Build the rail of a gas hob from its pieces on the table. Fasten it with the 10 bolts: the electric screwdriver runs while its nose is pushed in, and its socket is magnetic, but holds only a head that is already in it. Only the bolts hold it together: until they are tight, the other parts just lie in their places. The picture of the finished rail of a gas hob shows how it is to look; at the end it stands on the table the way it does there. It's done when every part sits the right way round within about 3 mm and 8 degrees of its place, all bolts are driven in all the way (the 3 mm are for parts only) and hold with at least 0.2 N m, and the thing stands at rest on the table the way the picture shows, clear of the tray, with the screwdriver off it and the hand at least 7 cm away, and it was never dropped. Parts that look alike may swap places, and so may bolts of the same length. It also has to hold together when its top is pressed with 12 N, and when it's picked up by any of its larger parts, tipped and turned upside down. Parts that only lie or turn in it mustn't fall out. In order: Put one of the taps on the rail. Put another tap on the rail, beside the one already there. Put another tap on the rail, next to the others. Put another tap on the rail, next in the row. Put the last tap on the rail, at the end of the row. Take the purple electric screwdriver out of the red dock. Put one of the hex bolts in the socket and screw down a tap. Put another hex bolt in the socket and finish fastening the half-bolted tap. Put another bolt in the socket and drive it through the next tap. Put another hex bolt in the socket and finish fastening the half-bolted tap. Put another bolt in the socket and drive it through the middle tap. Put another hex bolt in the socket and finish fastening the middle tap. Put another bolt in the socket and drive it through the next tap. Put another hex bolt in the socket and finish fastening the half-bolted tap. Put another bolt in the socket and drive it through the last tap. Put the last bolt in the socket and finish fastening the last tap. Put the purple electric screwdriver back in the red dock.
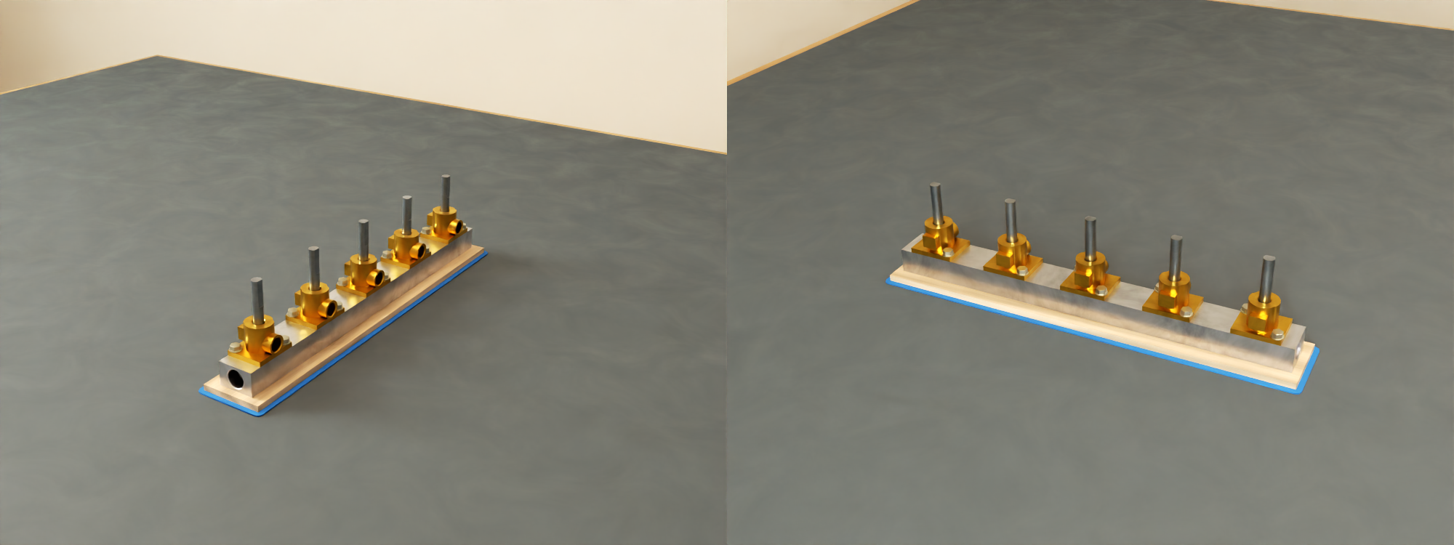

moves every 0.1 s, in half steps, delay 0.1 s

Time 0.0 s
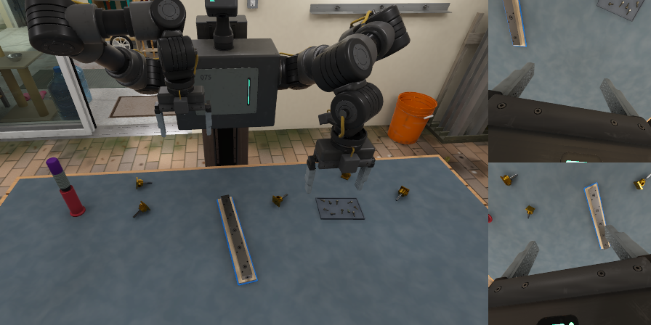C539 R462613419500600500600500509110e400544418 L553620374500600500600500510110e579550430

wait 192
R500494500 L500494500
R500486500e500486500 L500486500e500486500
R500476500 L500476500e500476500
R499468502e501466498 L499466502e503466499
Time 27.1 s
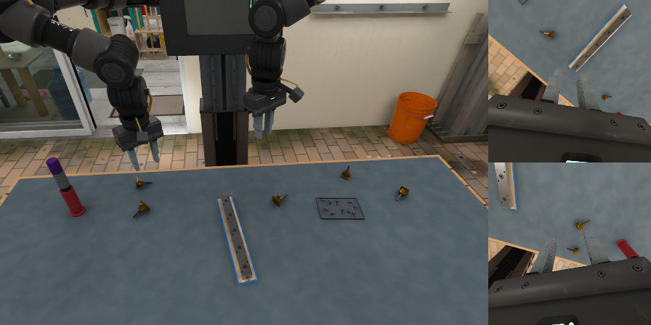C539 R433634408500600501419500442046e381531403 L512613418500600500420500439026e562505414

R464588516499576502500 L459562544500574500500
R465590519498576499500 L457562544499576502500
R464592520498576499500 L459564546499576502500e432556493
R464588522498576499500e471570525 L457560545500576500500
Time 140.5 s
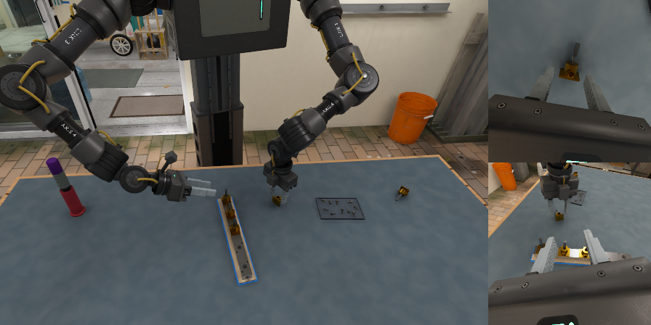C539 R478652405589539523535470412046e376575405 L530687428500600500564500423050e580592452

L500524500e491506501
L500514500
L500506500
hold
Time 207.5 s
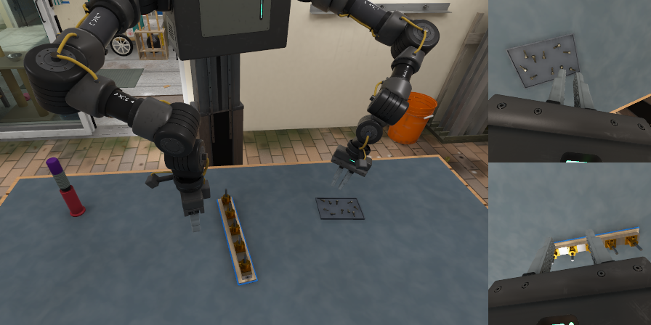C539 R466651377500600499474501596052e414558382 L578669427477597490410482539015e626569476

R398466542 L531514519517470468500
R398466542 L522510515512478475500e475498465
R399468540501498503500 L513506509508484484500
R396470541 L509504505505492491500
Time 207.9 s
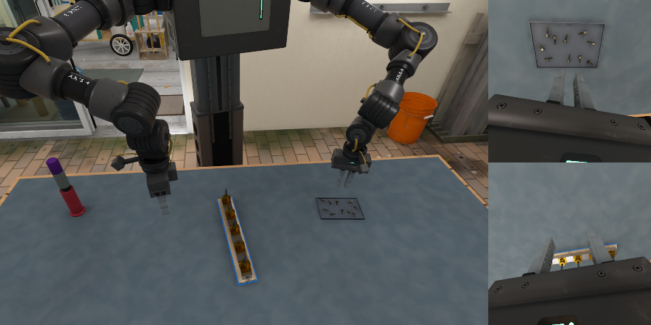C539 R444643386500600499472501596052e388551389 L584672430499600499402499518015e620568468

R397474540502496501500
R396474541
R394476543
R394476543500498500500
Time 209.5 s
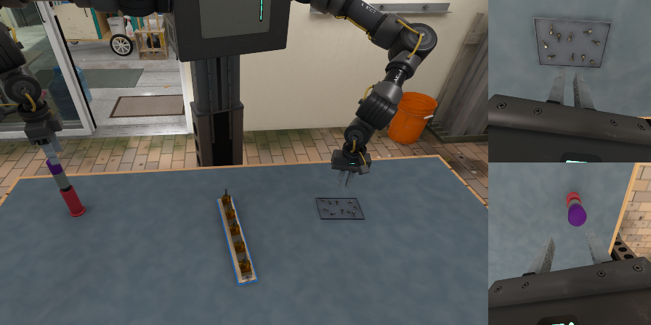C539 R367631416500600500466500594052e335533456 L585672431500600500401500517015e620569467

R468500511 Le498498499
R483500506e498502516
hold
R499502502500498500500
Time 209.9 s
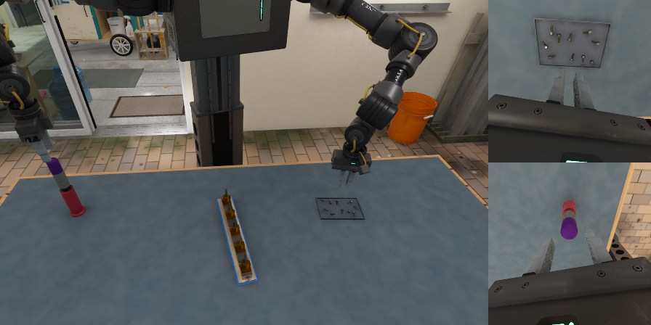C539 R361631418500600500466500594052e334531462 L585672430500600500401500517015e620568467

hold
hold
hold
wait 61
R501508498 L504502495500496500497
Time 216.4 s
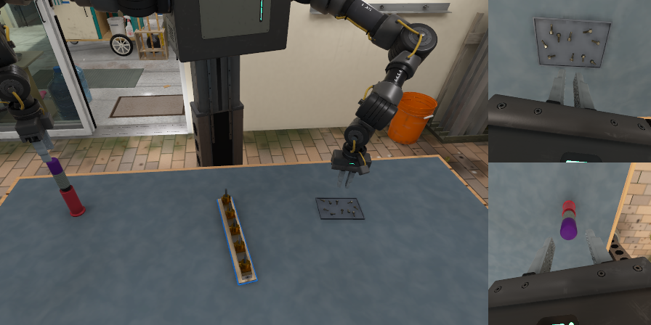C539 R361631418500600500465500594052e334532463 L585672431500600500401500517015e620569467

R501522498 L509508487500492500500
R500544496 L517516472500486500507
R499564497 L524524460500480500500
R499572497 L525532458500480500500
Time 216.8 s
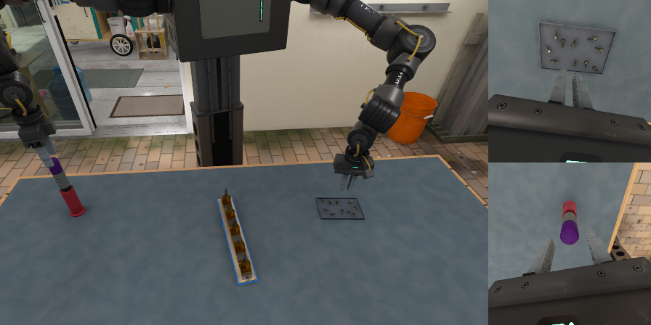C539 R361637417500600500465500594052e334533460 L587674427500600500401500510012e619570466

R500570500 L520538465500484500500
R500560500 L512538479
R499546502 L507530492498496499500
R499532502 L503520499
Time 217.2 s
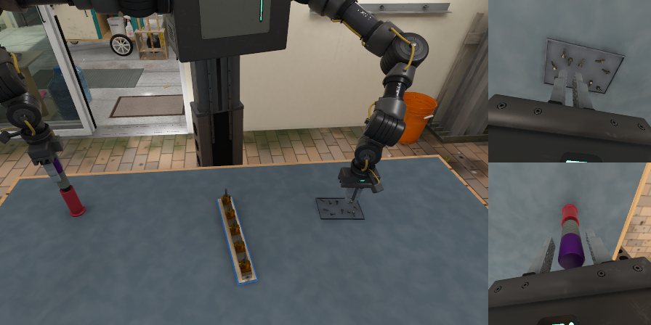C539 R361651417500600501465499594052e336536452 L590681421500600501400500501012e614574463

R499524502
R502514501
hold
R500502500
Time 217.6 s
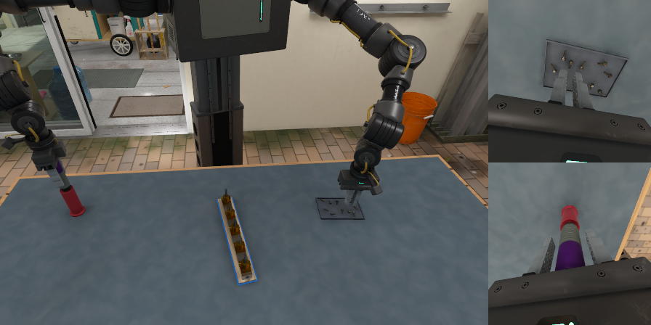C539 R361655417500600500465500594052e337537448 L591683421500600500400500501012e614576464

hold
R499500502500500500460
R500498500500500500460
R500498500500500500460
hold
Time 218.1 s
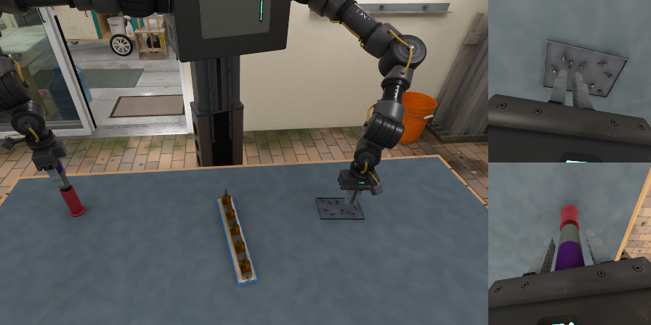C539 R361655417500600500465500594036e337537448 L591683421500600500400500501012e614576464

R500500500500500500464
hold
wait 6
R500492500
R500476500
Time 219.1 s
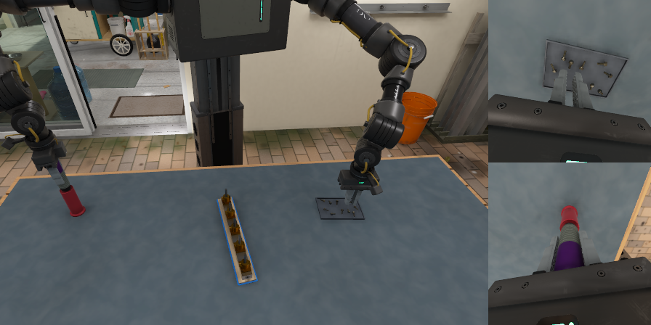C539 R361655417500600501465499594032e337537448 L591683421500600500400500501012e614576464

R500448500e490490541
R501420503
R501400503
R501390503
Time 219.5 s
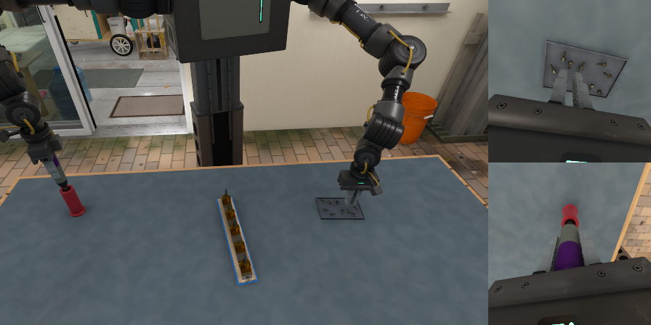C539 R361644417500600500465500594032e335534458 L591683421500600500400500501012e614576464

R511394500e495484541
R527406496501502498500e500482517
R557432490501502496500e504476478
R588470489505502493500
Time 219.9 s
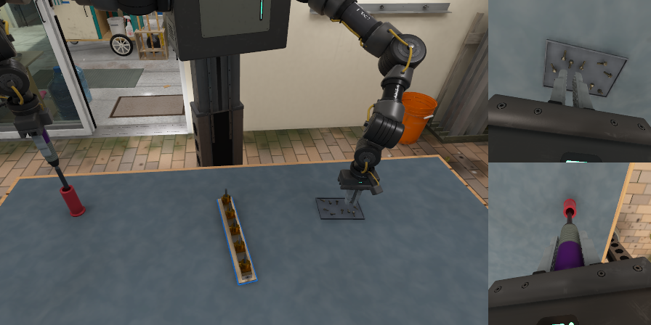C539 R364624417501600500466500594032e334529462 L590683421500600500400500500012e613575463

R612494483505502491500
R619504480504502489500
R619504481504502489500
R615504484504502491500
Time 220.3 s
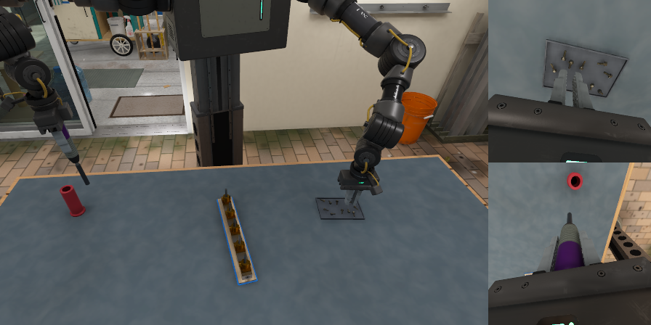C539 R383622414505600503467499594032e337532449 L591683421500600500400500501012e613575464

R615504486504502491500
R615504484504502491500
R618504483504502489500
R616504483504502489500
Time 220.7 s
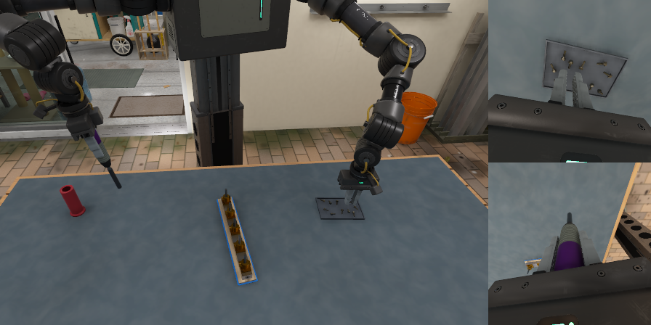C539 R408624411512599505468499595032e347540425 L591683421500600500400500501012e613575464

R618504483504502489500
R615504484504502491500
R617502485504502491500
R616504483504502491500e585520419
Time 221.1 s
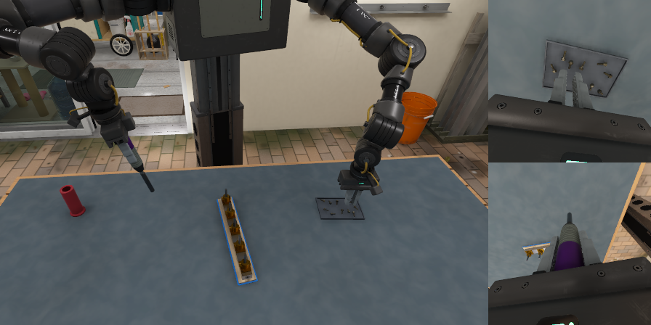C539 R428625408518598508470498595032e357546411 L591683421500600500400500501012e613575464

R616504483504502491500
R614502482504502491500
R615500484506504490500
R613502484504504489500e590516449
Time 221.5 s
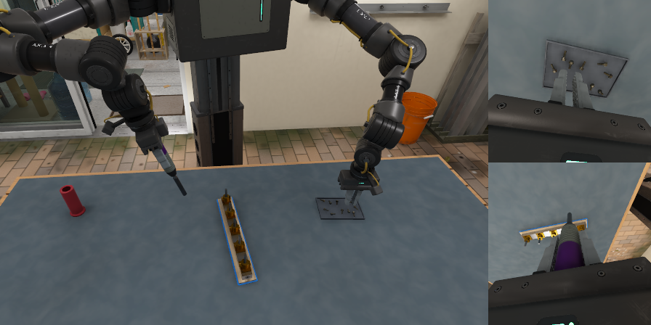C539 R451626404524596510471497596032e375551396 L591683421500600500400500501012e614576464

R613502484504502491500
R613502484504502491500
R618500483504502491500
R615502484504502491500
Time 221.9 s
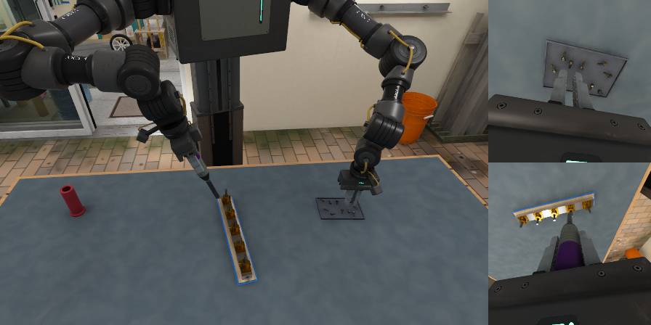C539 R477627401531594513473495596032e398555385 L591683421500600500400500501012e614576464

R611502485504502491500
R604502486504502491500
R593502487504502491500
R578500487503502493500
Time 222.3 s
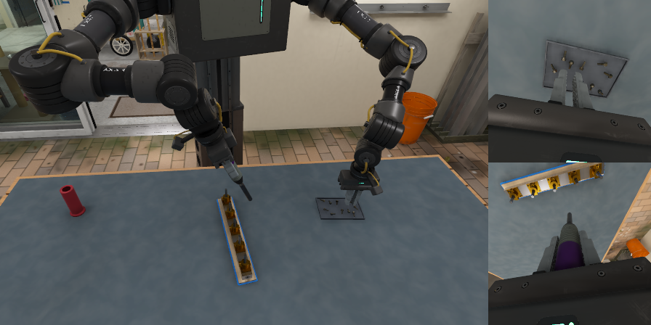C539 R499628398537592516473494596032e415559382 L591683421500600500400500501012e614576464

R559500491502502494500
R541498494
R523498496e517498500
R510498497499500497500
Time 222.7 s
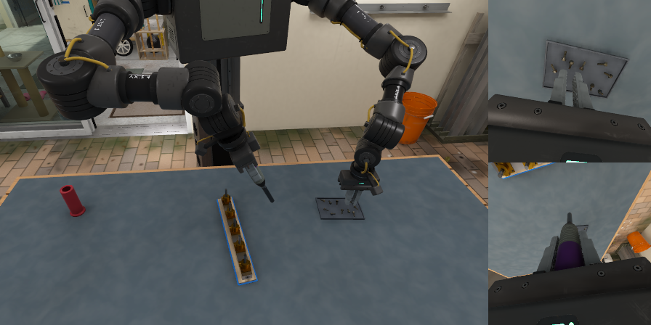C539 R509628396539590517474493596032e421560381 L591683421500600500400500501012e614576464

hold
hold
hold
hold
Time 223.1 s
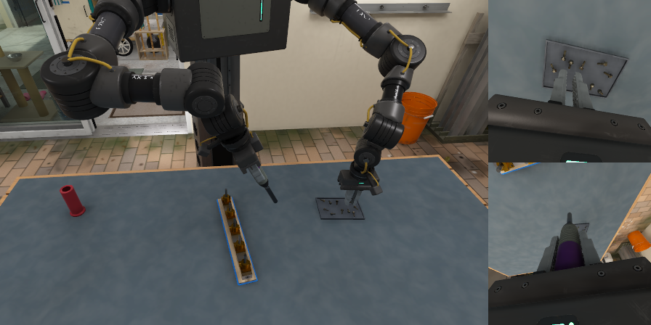C539 R510628396540590516474494596032e422560382 L591683421500600500400500501012e614576464

hold
R499498502
hold
hold
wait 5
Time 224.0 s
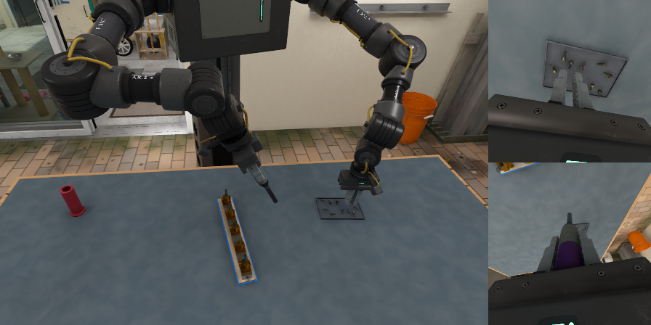C539 R511628396540590516474494596032e422560382 L591683421500600500400500501012e614576464

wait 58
L500502500500498500500
L500510500500494500500
L497518501500490500500
L497522501501488498500
L500522500501490498500
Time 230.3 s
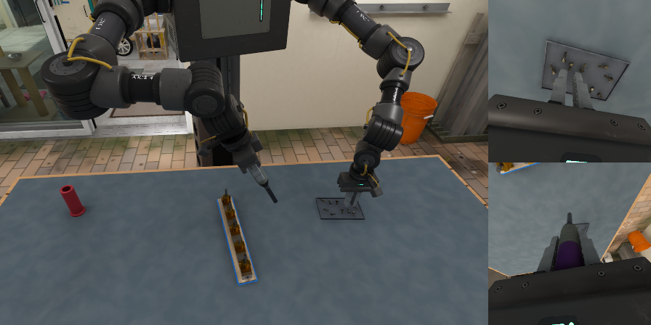C539 R511628396540590516474494596032e422560382 L590686421500600500400500495012e612578463

L500518500500492500500
L500512500
L500508500
L499508502
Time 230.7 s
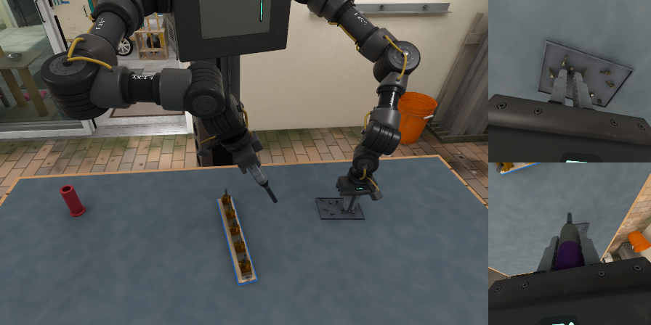C539 R511628396540590516474494596032e422560382 L591689421500600500400500491012e611580463

L499510502
L500510500
L500508500
L499506502
